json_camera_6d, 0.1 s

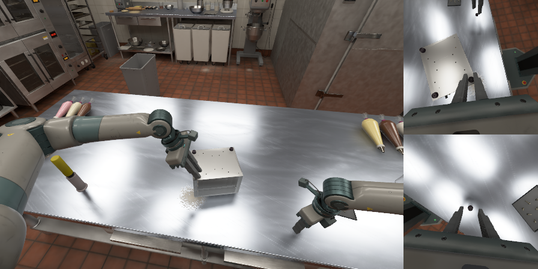R 383 352 662, 1 72 69, 93 -25 26, 45. L -16 148 672, 42 70 58, -15 68 -71, 17. Camera 753, 0 -72 -69
{"right": {"position": [0.383, 0.352, 0.662], "rotation": [-0.361, -0.641, 0.677, 0.933, -0.252, 0.258], "gripper": 0.045}, "left": {"position": [-0.016, 0.148, 0.672], "rotation": [0.894, -0.210, -0.395, -0.154, 0.684, -0.713], "gripper": 0.017}}

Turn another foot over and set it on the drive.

{"right": {"position": [0.383, 0.352, 0.662], "rotation": [-0.361, -0.641, 0.677, 0.933, -0.252, 0.258], "gripper": 0.045}, "left": {"position": [-0.017, 0.150, 0.674], "rotation": [0.894, -0.210, -0.395, -0.154, 0.684, -0.713], "gripper": 0.009}}
